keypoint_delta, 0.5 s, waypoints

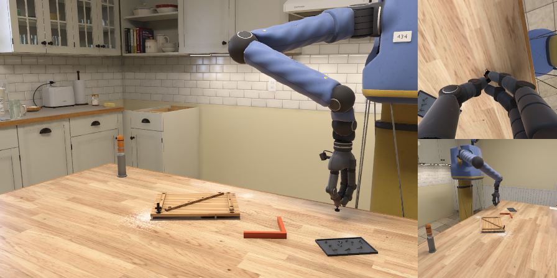R 450 453 1243, 1 100 0, 81 -1 58, 0, tips 0 -10 176, 15 11 178, -15 4 176. Base. Camera 523, 0 19 98, 100 0 0

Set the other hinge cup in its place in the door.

R307479494502501506498500511t500506497i500492497m500498499 B500500500
